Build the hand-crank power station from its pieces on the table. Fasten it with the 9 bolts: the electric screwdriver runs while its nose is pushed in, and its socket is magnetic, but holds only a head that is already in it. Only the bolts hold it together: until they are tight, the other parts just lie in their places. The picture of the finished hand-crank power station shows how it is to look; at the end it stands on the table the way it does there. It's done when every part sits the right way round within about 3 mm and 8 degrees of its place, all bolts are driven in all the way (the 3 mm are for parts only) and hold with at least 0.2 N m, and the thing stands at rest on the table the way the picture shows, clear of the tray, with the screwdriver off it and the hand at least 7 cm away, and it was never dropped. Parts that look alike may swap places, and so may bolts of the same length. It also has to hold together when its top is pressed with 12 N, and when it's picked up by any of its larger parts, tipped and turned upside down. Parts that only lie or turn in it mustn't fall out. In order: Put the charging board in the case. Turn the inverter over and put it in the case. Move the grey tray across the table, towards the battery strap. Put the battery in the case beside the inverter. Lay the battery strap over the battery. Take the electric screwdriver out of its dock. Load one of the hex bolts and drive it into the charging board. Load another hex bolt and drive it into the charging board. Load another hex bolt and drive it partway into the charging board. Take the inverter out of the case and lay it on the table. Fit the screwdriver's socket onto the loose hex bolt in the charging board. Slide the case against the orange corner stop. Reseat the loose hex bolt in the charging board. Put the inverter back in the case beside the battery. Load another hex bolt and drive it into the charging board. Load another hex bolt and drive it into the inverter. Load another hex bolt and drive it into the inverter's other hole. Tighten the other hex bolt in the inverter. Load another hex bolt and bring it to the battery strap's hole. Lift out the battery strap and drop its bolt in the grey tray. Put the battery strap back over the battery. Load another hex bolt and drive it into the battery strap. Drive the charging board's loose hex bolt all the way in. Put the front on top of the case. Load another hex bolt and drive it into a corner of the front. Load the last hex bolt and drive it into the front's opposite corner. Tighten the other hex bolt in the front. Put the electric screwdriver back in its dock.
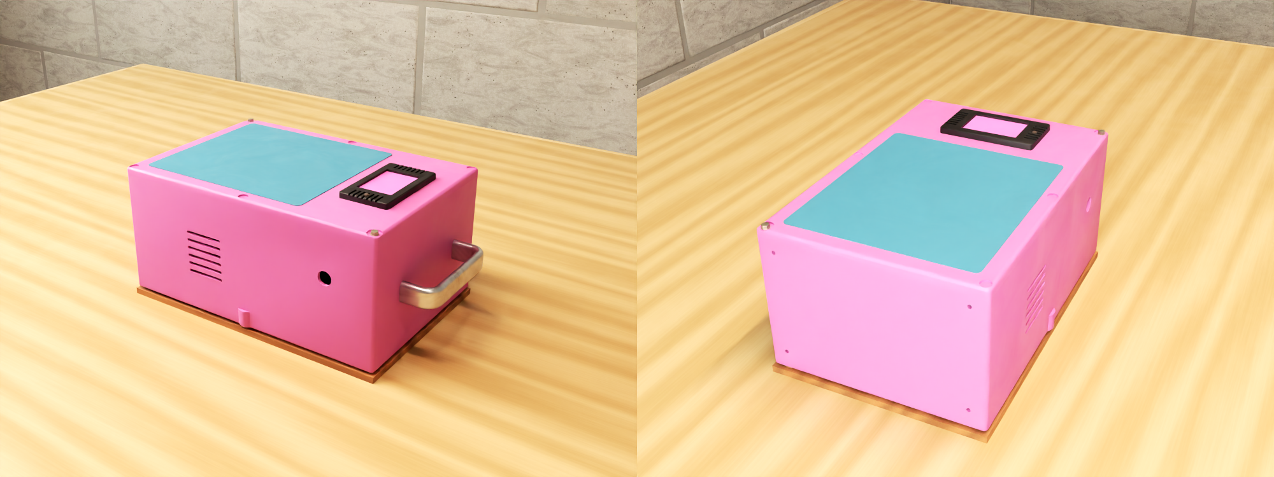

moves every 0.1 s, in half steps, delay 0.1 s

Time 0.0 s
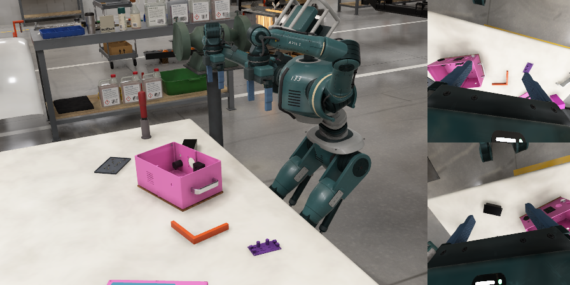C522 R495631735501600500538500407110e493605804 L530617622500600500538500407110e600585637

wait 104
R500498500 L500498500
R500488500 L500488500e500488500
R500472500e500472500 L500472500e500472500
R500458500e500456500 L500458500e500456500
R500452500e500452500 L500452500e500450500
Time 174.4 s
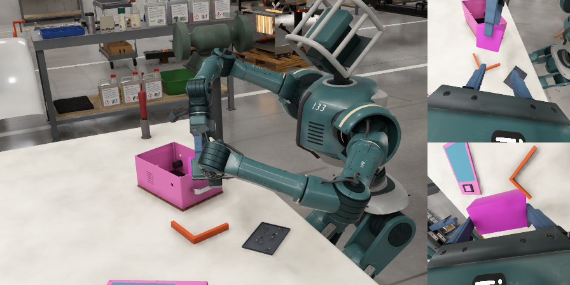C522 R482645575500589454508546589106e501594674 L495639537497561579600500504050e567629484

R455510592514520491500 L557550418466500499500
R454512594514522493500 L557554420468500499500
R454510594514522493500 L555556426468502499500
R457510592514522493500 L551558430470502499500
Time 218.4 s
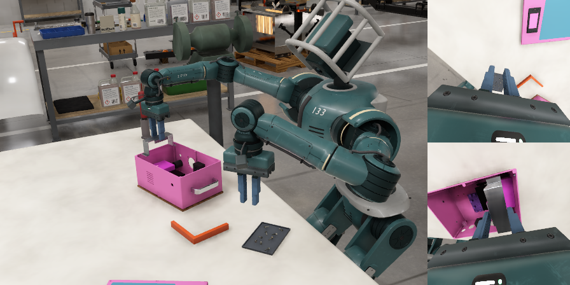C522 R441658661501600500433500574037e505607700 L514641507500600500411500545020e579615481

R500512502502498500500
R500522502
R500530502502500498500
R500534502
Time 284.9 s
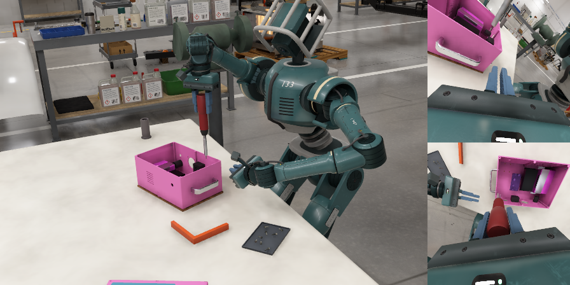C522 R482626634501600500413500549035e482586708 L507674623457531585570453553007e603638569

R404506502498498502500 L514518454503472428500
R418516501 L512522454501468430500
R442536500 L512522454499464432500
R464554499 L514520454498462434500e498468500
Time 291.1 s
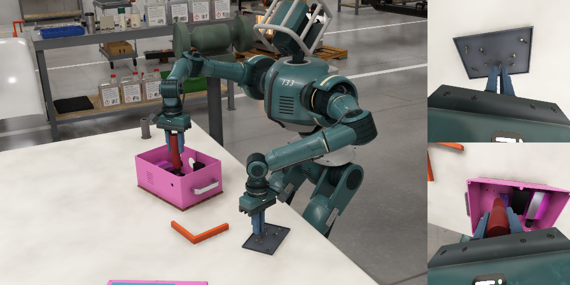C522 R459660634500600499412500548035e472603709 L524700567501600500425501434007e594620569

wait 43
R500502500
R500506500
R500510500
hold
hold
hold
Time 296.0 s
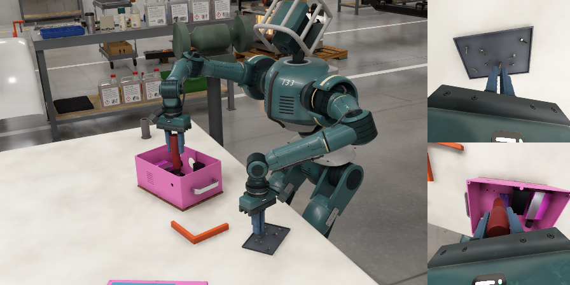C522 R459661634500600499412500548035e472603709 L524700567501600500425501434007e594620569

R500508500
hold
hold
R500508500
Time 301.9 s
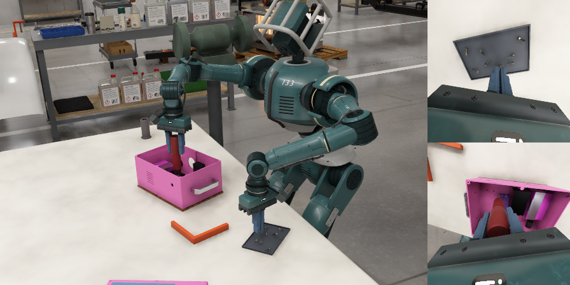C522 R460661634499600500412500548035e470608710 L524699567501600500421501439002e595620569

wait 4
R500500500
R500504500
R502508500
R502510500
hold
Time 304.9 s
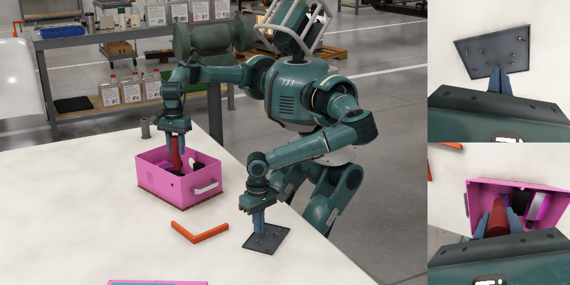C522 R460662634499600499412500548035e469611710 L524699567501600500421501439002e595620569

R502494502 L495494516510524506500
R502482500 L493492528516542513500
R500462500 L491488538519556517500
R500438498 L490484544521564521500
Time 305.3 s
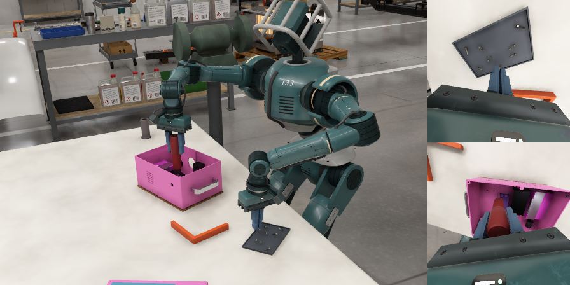C522 R460660634500600500412500548035e469610710 L522698571495600509409499459002e596621568

R500428498 L488484546521566525500
R500418498 L488484546521568531500
R502406500 L490484546519568535500
R506400500 L490482546517566537500e516508501
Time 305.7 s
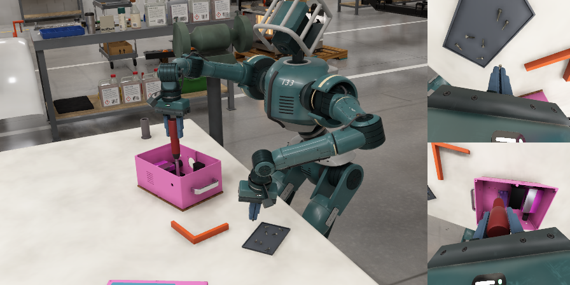C522 R459644634500600500412500548035e472604708 L520694581485595528402483505002e600623568

R520412499 L488482546515564539500
R542430500 L486482546512562542500
R566456500502500500500 L488482544510560546500
R586472499 L486478544510558550500
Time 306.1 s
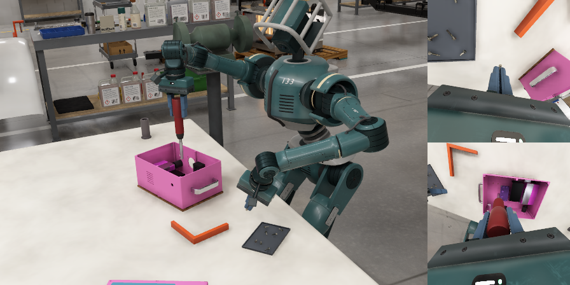C522 R466627634500600500412500548035e477594706 L517691590476585546423454544002e603625569

R598486500 L488478544508556552500
R602490500 L488480546508554554500
R602490502 L488482548506552556500
R598494500 L490482544504546558500
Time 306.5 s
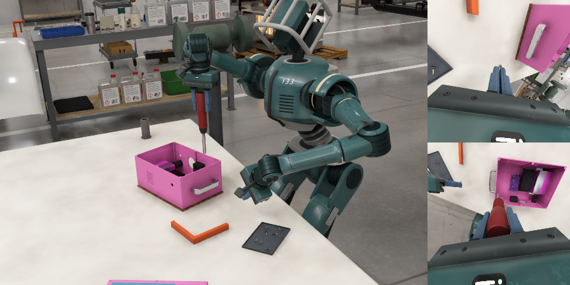C522 R486624634500600501412499548035e479590706 L514686600468571563468429563002e605629569

R588502497 L490480542504544562500
R568508499 L490480542504542564500
R544512500 L488480544501538568500
R522512499 L488480542499534570500
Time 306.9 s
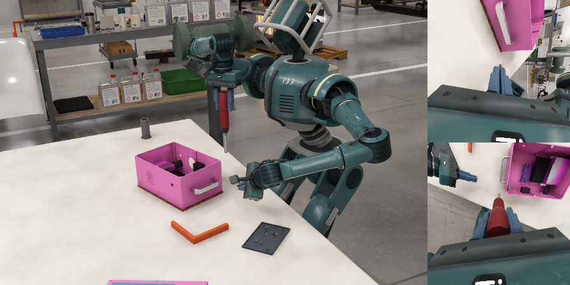C522 R503625634500600501412499548035e481588704 L512682609461553576523426563002e606634569

R508510500 L489478540499532570500e498520502
L491478540499528572500
L491476540497524572500
L492476542497520574500
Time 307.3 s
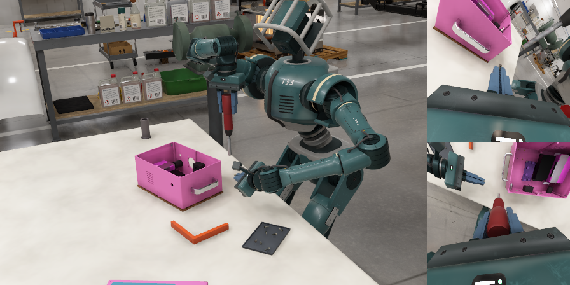C522 R505627634500600501412500548035e482589703 L510677618457532584569451554002e606639570

L490478542497516570500
L488482544498512562500
L484484545498508548500
L482490545499504530500e478520501
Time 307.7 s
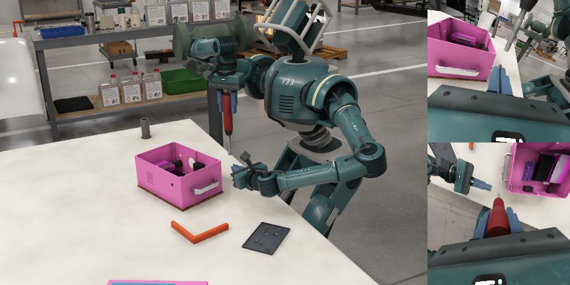C522 R505627634500600501412500548035e482589703 L508673627455513589588491546002e605646571

Re504496504 L483494539499502514500
L487496528
R500496500 L491498516
L498500508500500500500
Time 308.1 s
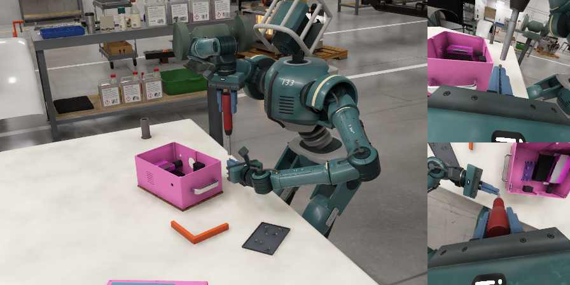C522 R505627634500600501412500548035e482589704 L504671634456508589590500544002e600649572

L500500502
hold
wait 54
R500500500
R500506500
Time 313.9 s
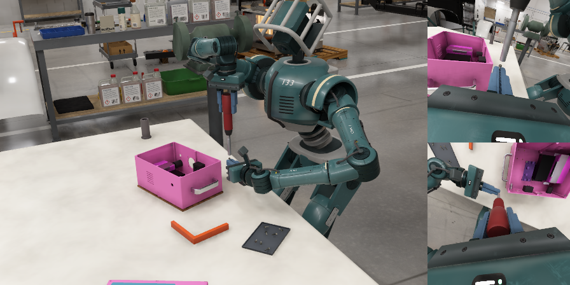C522 R505627634500600501412500548035e482589704 L504671634456508589590500544002e600649572

R500510502
R500510502
R500508502
R500508500
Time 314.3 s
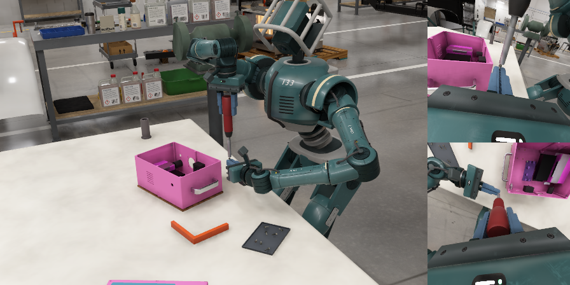C522 R505629634500600500412500548035e481590704 L504671634456508589590500544002e600649572

R500510500
R500512500
R500514500
R500516500
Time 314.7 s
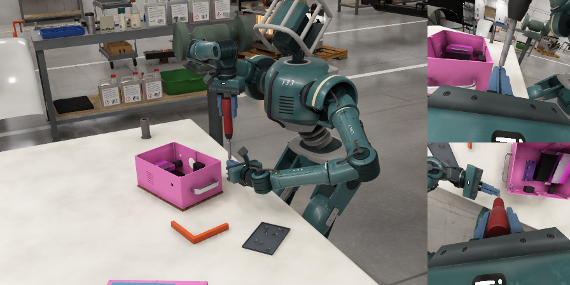C522 R505631634500600501412500548035e481590704 L504672634456509589590499545002e600649572

R500514500
hold
hold
hold
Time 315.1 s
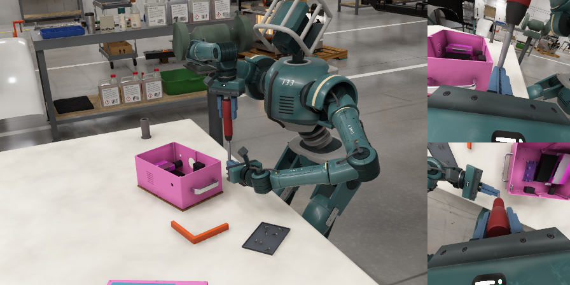C522 R505632634500600500412499548035e480591704 L504672634456509589590500544002e600649572

hold
hold
R500504500
R502498498
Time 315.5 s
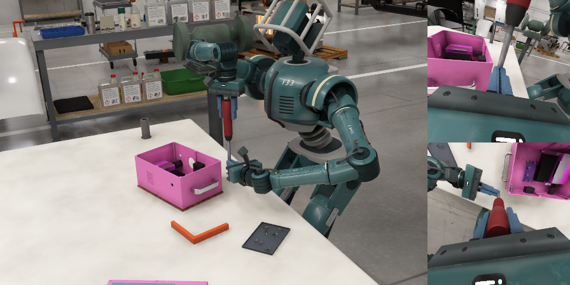C522 R505632634500600500412499548035e480591704 L504672634456509589590499544002e600649572

R502494498
hold
hold
hold
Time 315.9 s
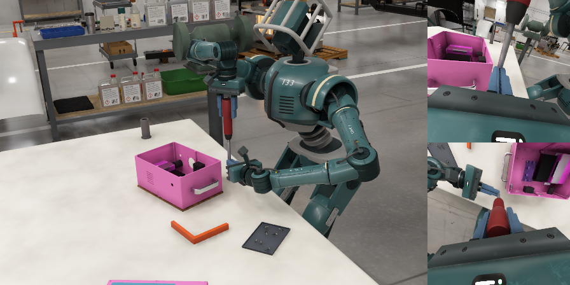C522 R505631634499600501412499548035e481590704 L504671634456509589590500544002e600649572

hold
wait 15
L498498500500500500515
L500500500500500500508
hold
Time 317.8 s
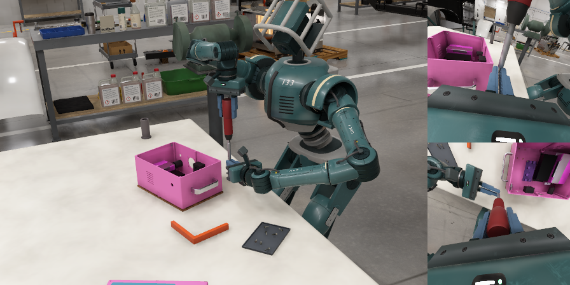C522 R505631634500600501412499548035e481590704 L504672634456509589590500545009e600649572

L502500502
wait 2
R500498500
R498494498 L502498498
R498486498 L502498496
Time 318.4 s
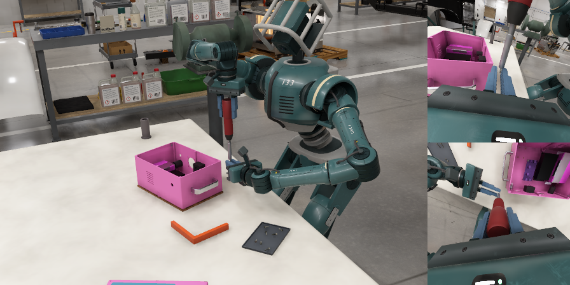C522 R505631634500600501412500548035e481591704 L504672634456509589590500544010e600649572

R500480500 L502500494
R502476502 L502502492
R500478502 L502500492
R500484500
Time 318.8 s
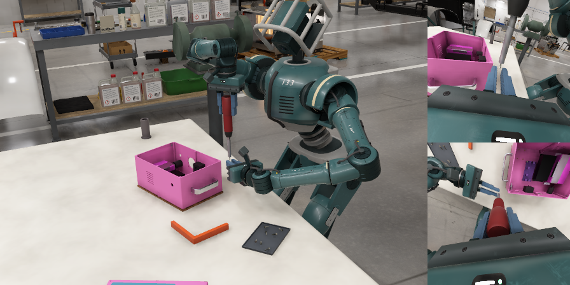C522 R505628634500600501412500548035e482589704 L505671633456509589590499544010e601649572

hold
R500496500
hold
hold
L502500500
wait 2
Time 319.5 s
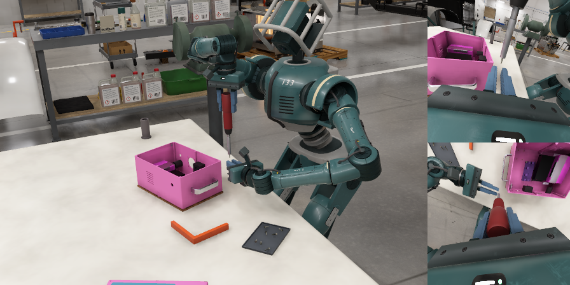C522 R505626634500600501412500548035e482588704 L505671633456509589590499544010e601649572

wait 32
R496498502 L502502494496500500503
R484498503 L507504480486500497503
R464498507 L515512461472500493495
R440498510 L524522437456502488500
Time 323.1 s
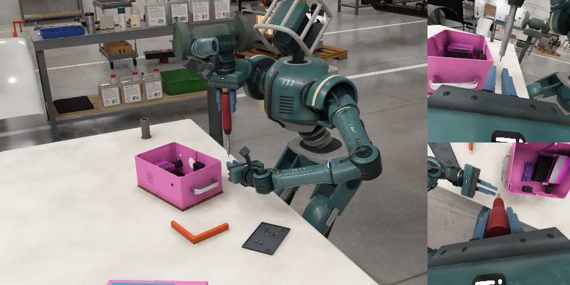C522 R503626634500600501412500548035e482589704 L506672631456513589590501544013e602647571

R419498513 L531530417444506486500
R405498515 L533538409439506484500
R401498516 L533544407437506484500
R401496518498502502500 L533548407439508482500
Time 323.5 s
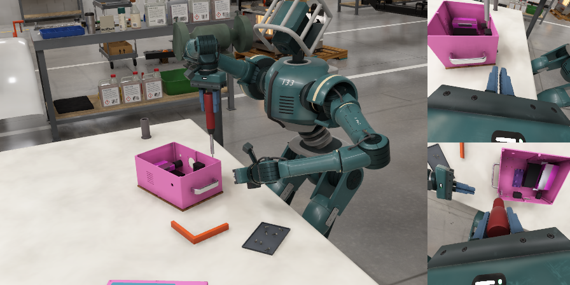C522 R487626636500600500412500548035e478591709 L512678615461548578591508540006e607638570

R401496518 L536548405439510482500
R401498516 L536552403439512480500
R409506513 L536550403441512480500
R424518511 L536546405443514478500e488486498
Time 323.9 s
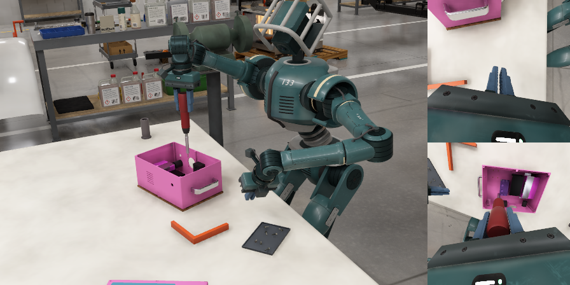C522 R466626640500600499413500549035e474593712 L519688595474582551595511529006e608633569

R440532508 L535542407445514478500
R464550503 L531536415449512478500
R482564499 L527530429457510482500
R494574502 L518518451468508487500
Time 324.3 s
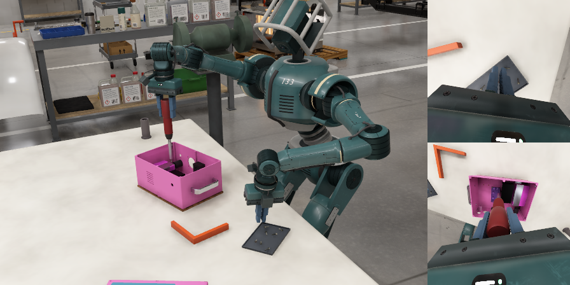C522 R453633642500600499413500549035e472597713 L527697575492598516598505517006e605631569

R500570502 L511510474482506491500
R502562500 L504504490
R502550500
R502542500
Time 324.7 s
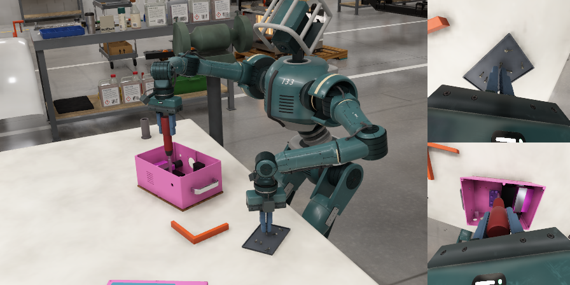C522 R452648642499600499413500549035e468605715 L529699568499600501599501513006e604631569

R502530500
R500518500
R500508500
hold
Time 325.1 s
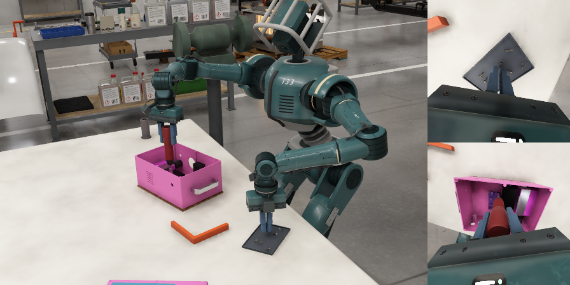C522 R453656642500600500413500549035e467608716 L529700568499600501599501513006e604632569

hold
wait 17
R500500502
R500504502
R500506500
